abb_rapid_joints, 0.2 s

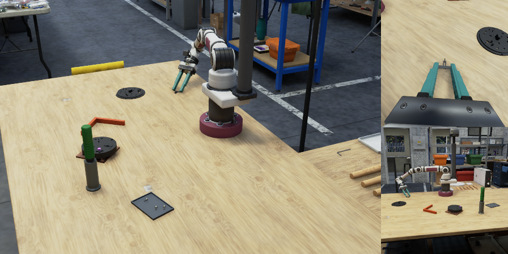R joints 105 84 38 -12 123 -9, 11 -428 774, 62 44 -64, 57 -82 -1, 30. Camera 764 1471 1605, -35 -82 -45, -92 40 -1
MoveAbsJ [104.6,83.6,38.3,-12.3,123.0,-8.6], vmax, fine, tool0;
g_MoveTo 29.9;

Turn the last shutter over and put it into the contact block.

MoveAbsJ [104.6,83.8,38.1,-12.3,123.0,-8.6], vmax, fine, tool0;
g_MoveTo 27.1;
